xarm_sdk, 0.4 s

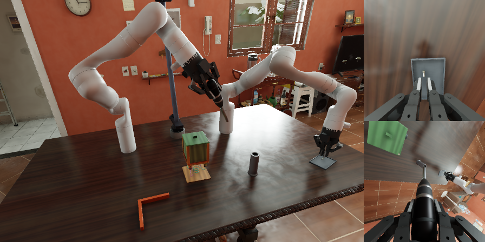R 500 34 452, 14 58 -80, -37 78 50, 36. L 524 643 52, 0 -1 -100, 97 25 0, 9. Camera 1140 -254 665, -87 22 -43, 27 96 -5
right.set_servo_cartesian([500.3, 33.9, 452.4, 148.0, 18.8, -166.4])
right.set_gripper_position(358)
left.set_servo_cartesian([524.1, 643.4, 52.0, -179.9, 0.3, 104.8])
left.set_gripper_position(94)

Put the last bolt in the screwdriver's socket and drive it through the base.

right.set_servo_cartesian([500.1, 33.5, 453.3, 147.9, 18.8, -166.4])
right.set_gripper_position(0)
left.set_servo_cartesian([523.1, 642.3, 37.6, -179.9, 0.3, 105.3])
left.set_gripper_position(97)
